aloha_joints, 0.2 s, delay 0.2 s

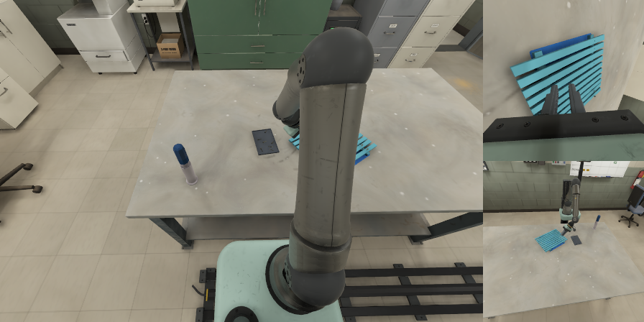R joints -3 32 -5 113 -67 41 30, 562 -146 88, 22 -63 -74, 33 -67 67, 18. Torso joints 433. Base. Camera 5 149 673, 57 -1 -82, -2 -100 0
[-0.057, 0.559, -0.082, 1.967, -1.162, 0.712, 0.516, 0.16, 0.433, 0.000, 0.000, 0.000]

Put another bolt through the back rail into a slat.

[-0.147, 0.618, 0.017, 1.911, -1.150, 0.881, 0.119, 0.16, 0.433, 0.000, 0.000, 0.000]
